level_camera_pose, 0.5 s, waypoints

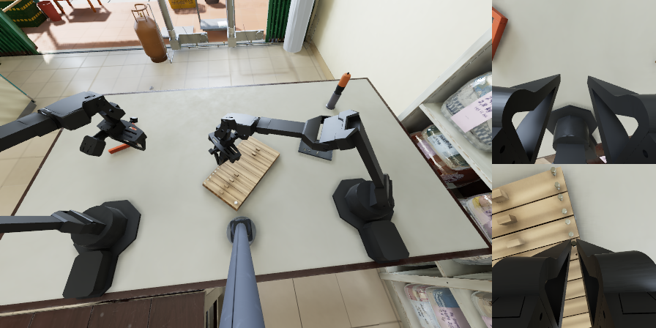R -105 605 355, -24 95 -21, -66 0 75, 6. L -385 502 360, 0 100 1, 92 1 -40, 34. Head -6 60. Camera 652, 0 87 50, 100 0 0
R474651339476595479434500575006 L404626340500600501592501460034 E500500

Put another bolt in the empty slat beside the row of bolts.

R474653338476595478434501575002 L404626340500600501592501460033
